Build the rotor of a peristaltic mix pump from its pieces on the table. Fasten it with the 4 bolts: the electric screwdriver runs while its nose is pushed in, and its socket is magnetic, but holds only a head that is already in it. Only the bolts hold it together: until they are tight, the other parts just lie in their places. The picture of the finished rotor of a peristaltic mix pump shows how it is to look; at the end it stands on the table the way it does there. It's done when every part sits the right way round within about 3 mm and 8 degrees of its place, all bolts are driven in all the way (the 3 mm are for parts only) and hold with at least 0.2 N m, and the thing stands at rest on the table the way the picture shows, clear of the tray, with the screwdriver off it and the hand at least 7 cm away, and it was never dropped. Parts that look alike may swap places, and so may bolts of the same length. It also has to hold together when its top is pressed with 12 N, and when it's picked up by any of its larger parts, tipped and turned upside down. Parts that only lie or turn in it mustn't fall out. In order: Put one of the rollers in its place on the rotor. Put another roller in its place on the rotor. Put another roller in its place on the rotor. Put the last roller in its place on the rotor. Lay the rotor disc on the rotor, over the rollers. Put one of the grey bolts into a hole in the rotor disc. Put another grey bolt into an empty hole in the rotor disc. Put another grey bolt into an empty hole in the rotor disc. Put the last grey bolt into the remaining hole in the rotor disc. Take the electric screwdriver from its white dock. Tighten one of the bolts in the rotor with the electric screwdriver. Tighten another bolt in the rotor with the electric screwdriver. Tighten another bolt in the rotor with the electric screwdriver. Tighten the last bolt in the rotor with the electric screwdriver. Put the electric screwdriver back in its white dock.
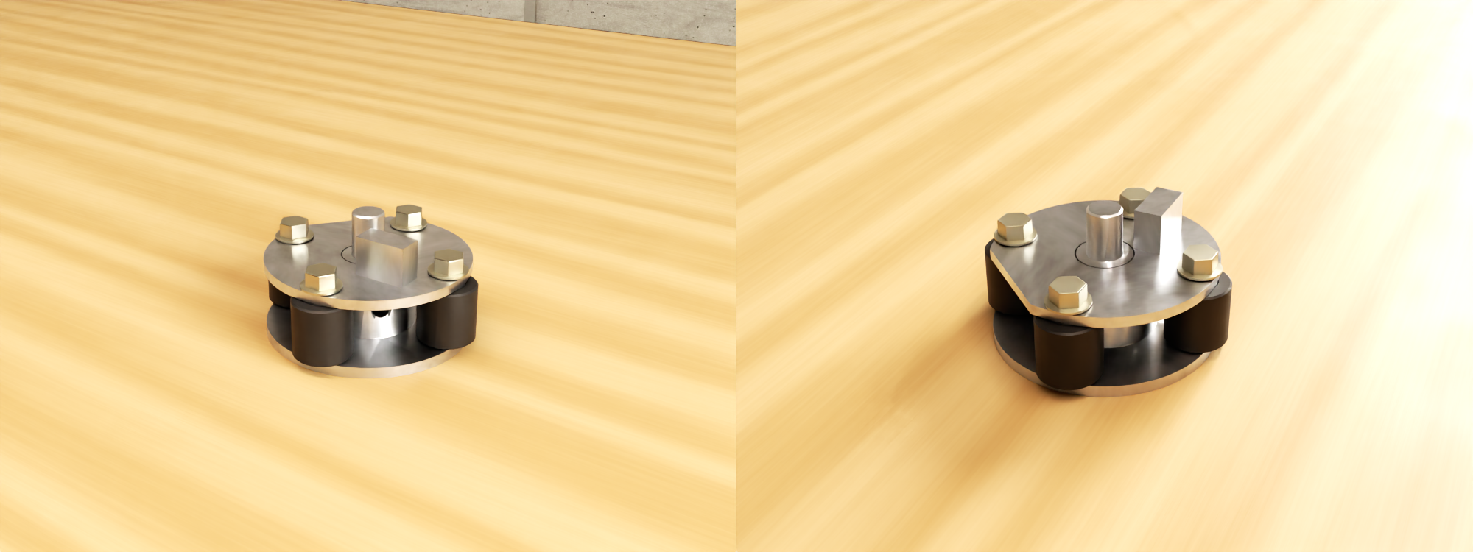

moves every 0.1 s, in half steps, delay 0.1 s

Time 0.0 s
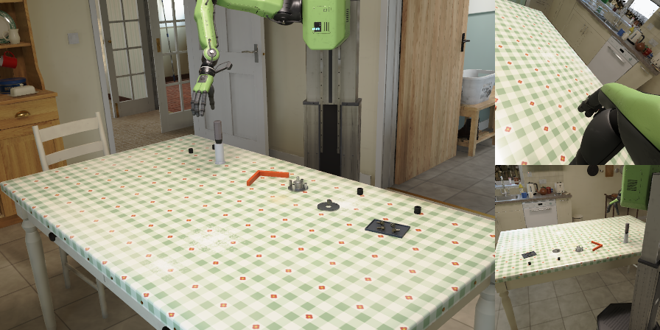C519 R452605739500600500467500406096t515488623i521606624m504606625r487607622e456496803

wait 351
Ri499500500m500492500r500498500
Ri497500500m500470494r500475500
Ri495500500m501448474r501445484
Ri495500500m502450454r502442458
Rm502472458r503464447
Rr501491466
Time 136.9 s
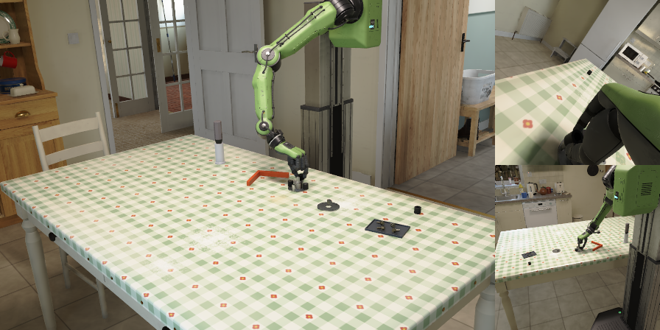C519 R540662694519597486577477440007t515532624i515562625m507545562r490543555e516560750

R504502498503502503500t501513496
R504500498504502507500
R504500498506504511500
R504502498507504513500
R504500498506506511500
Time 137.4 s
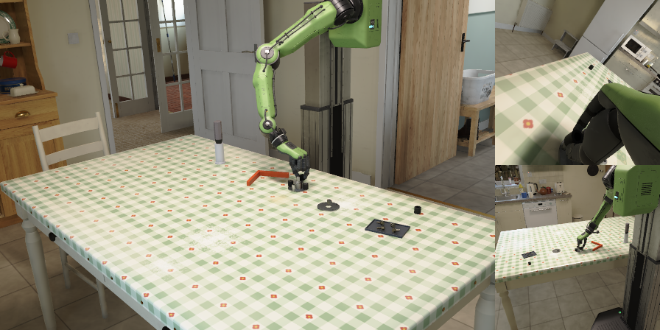C519 R541662694513599489576484437007t515532624i515562625m507545562r490543555e515558750

R503500497506506511500
R503502497506508511500
R503504500504508510500
R503504500504508507500t502513496
R501502499503508506500
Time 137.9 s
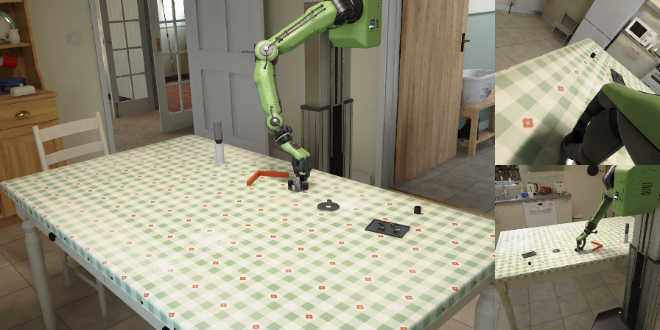C519 R541663694502600494573494432007t515532624i515562625m507545562r490543555e514555748

R500502500502504504500
R500500500
hold
hold
hold
hold
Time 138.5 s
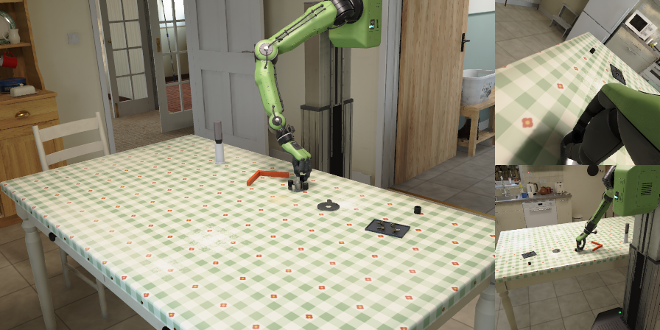C519 R541663694500600495571497430007t516532624i515562625m507545562r490543555e514554748

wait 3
R501502501499500501500
R501504501497498503500
R501506501497498503500
R501506501
R501508501499502501500
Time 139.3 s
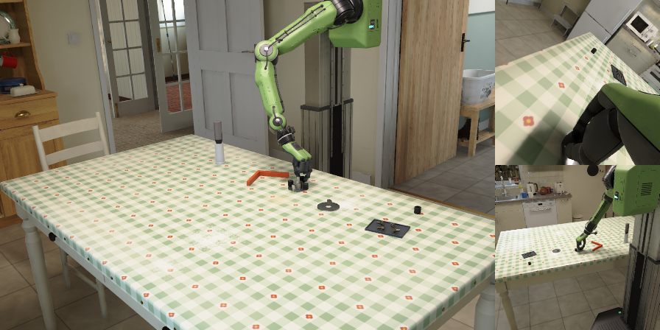C519 R541664694498600493572497431007t516532624i515562625m507545562r490543555e514555748

R500508500500504500500
R500508500500506500500t501513496
R500508500500506500500
R500510500500506500500
R500510500500506500500
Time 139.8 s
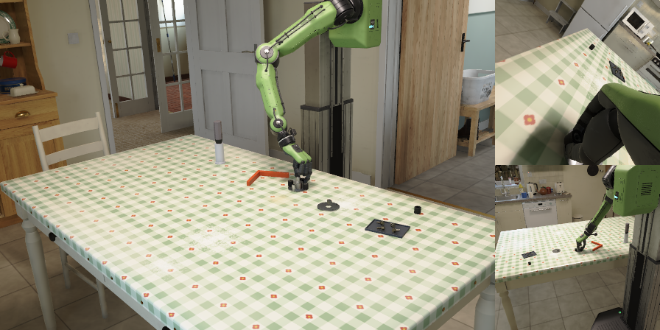C519 R541666694498600493569496428007t516532624i515562625m507545562r490543555e515558750

R500506500500504500500
Ri502486495
R500502500
hold
hold
Ri502487496
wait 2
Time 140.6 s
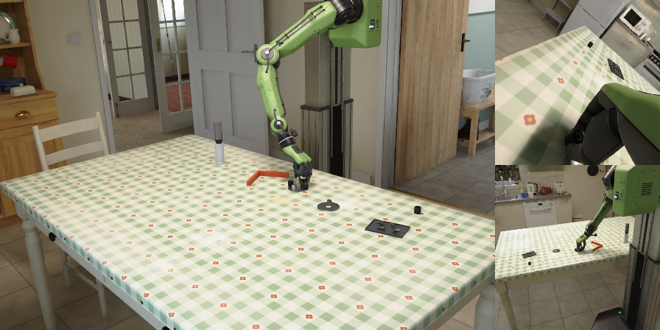C519 R541667694498600493567496426007t515531624i515562625m507545562r490543555e515559751

hold
Rt501508498i501492498
Rt500501500i500499500
Rt500499500i500501500
Rt500497500i500502500
Rt500497500i500503500
hold
Rm500500502r500499502
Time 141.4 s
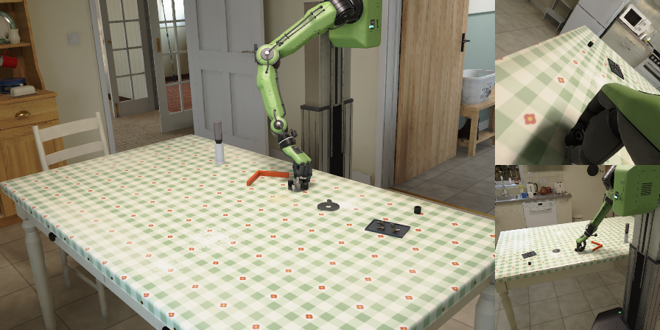C519 R541667694498600493567496426012t515528624i515565625m507545562r490543555e515559751

Rt500499500i500501500m500499506r500499505
Rt500498500i500501500r500497506
Rm500499506r500498506
Rm499501504r500499505
Rm499501503r500500504
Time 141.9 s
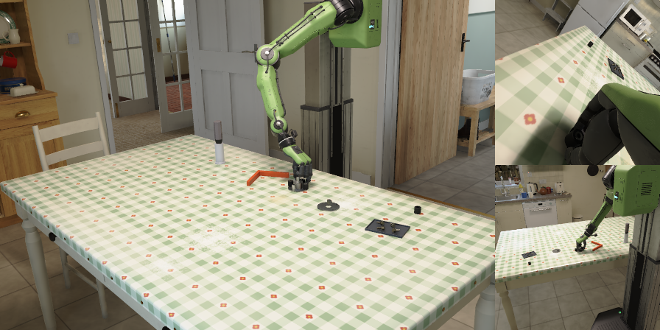C519 R541667694498600493567496426014t515526624i515567625m507544570r490540563e515559751

Rm500500502
Rm500500502
Rm500500502
Rm500500502
R500500500501502499500
R500498500503504500500
R500498500503506500500
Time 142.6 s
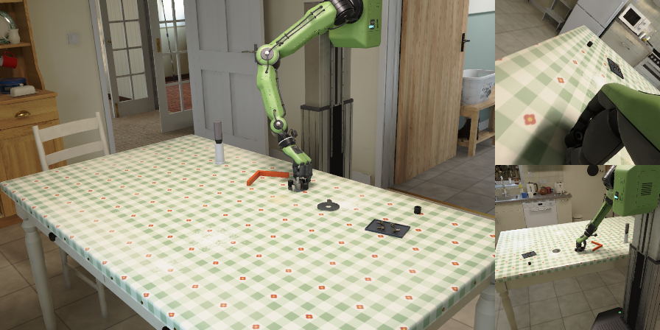C519 R541667694498600493566496425015t515526624i515568625m506544574r490540566e515559751

R500498500504506498500
R501498501503506497500
R500498500503504500500
R500498500503506500500
R500498500504506498500
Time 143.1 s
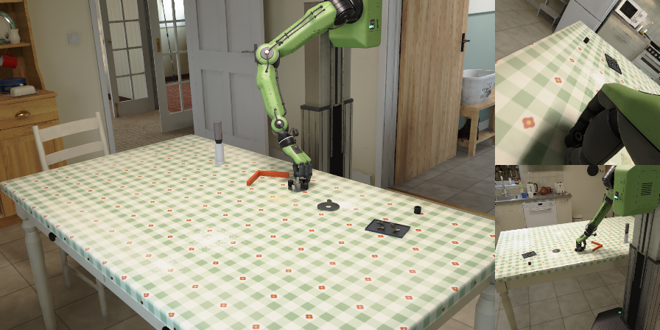C519 R541667694499600497562498421015t515526624i515568625m506544574r490540566e515558750

R500498500503506497500
R500498500501504499500
R500498500503504500500
R499498501503506500500
hold
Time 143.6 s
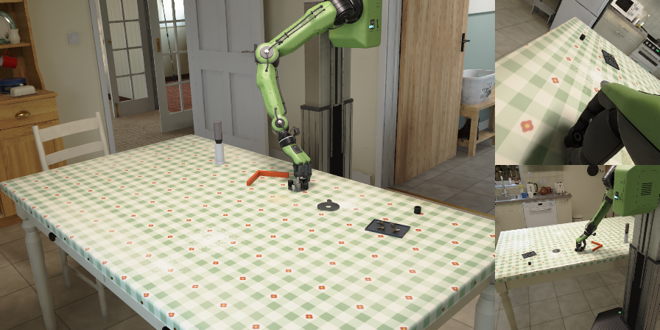C519 R541666694500600499558500419015t515526624i515568625m506544574r490540566e515557750

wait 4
Rt501502500i500497500
Rt500504500i500495500
Rt500504500i500495500
Rt500504500i500499500
Rt500503500
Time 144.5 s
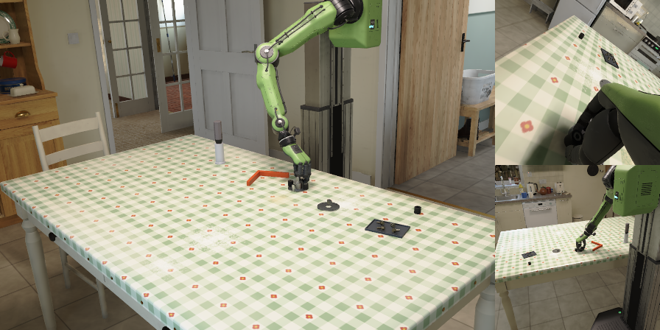C519 R541666694500600500557500418010t515530624i515564626m506544574r490540566e515557750

Rt500503500
Ri500494499
Rt501507498i502488497m500500498r500500498
Rt501512496i502484495m500500497r500500497
Rt501513496m500500497r500500497
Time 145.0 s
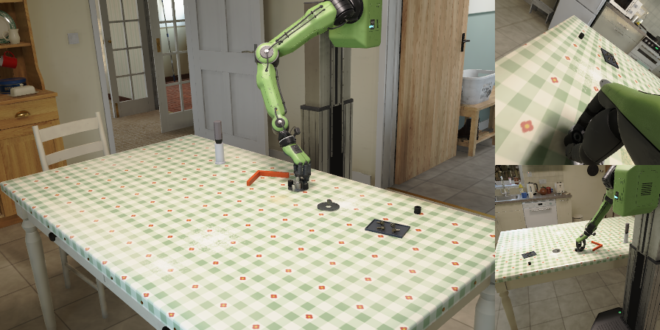C519 R541666694500600500557500418007t515531624i516563626m506544573r490540565e515557750

Rt501514496i502485496m500500497r500500497
Rm500500497r500500497
Rm500500497r500500497
Rm500500497r500501497
Rm500500497r500501497
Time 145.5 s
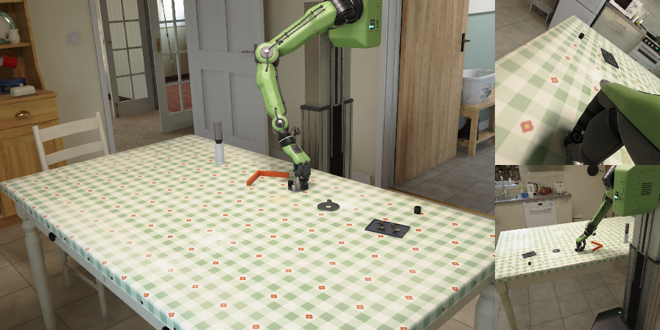C519 R541666694500600500557500418007t515531624i515562626m507544568r490540559e515557750

Rm500500497
Rm500500497r500501498
Rm500500497
Rm500501498r500501499
Rr500501499
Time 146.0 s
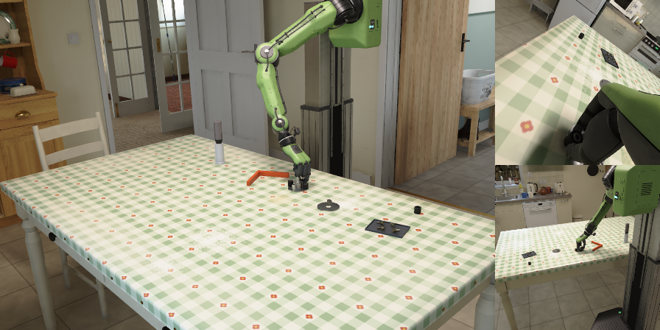C519 R541666694500600500557500418007t515531624i515562626m507545563r490542556e515557750

R501500501499498499500
R500500500497496497500
R500498500497494497500t502514496
R499498501497492497500
R499502501
R501506501499500499500
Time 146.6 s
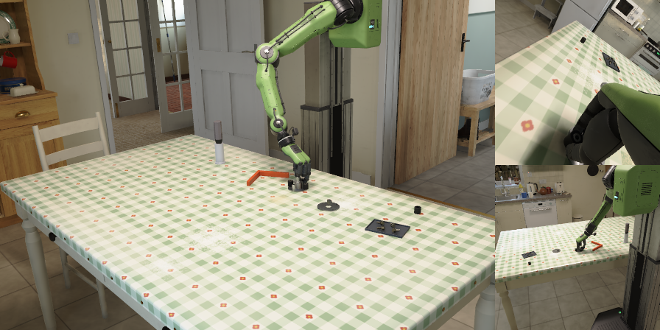C519 R541666694502600498561497421007t515531624i515562626m507545563r490543555e515558750

hold
R500502500
hold
hold
hold
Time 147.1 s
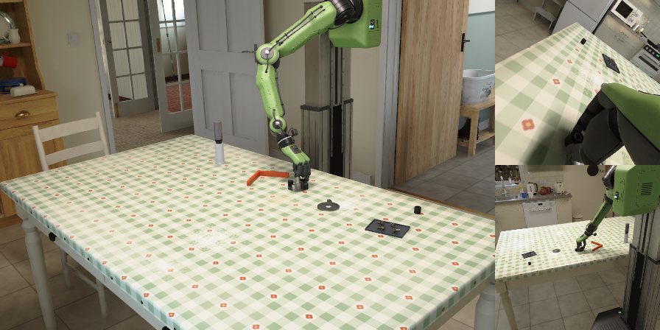C519 R541667694502600497561496421007t515531624i515562626m507545563r490543555e515559751

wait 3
Rt501509497i501491497
Rt500502499i500498499
Rt500499500i500501500
Rt500498500i500502500
Rt500497500i499503500
Rt500495500i499506500m500500501r500500501
Ri500505500m500498504r500499505
Rm500497506r500499506
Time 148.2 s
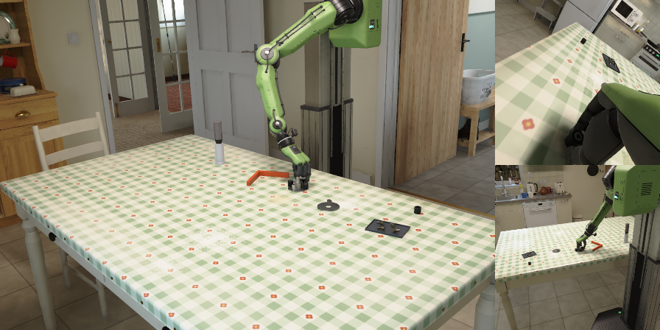C519 R541667694502600497561496421014t514527624i515566626m507545563r490543556e515559751

Rt501499500m500499504r500499505
Rm499500506r500499505
Rm500500503r500499504
Rm500500502r500499503
Ri500499499m500500502
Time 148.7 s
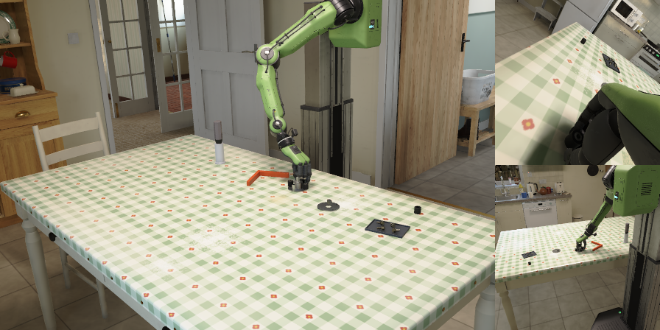C519 R541667694502600497561496421017t515525624i515570626m506543571r490541564e515559751

hold
Ri500499500m500500502
Rm500501502
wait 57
R500496500500498500500
R500486500500492500500
R500478503500484500500
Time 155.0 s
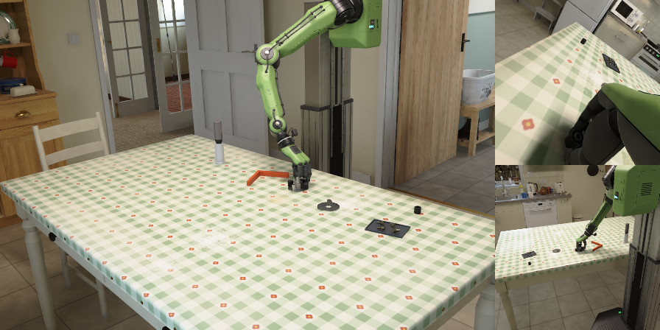C519 R541667694502600497561496421017t515525624i515569626m506544574r490540565e515558751

R500474503500480500500
R500472500500478500500
R500474500500478500500
R507474493499480501500t500492500i500508500
R521472478497482500500t500485500i500515500
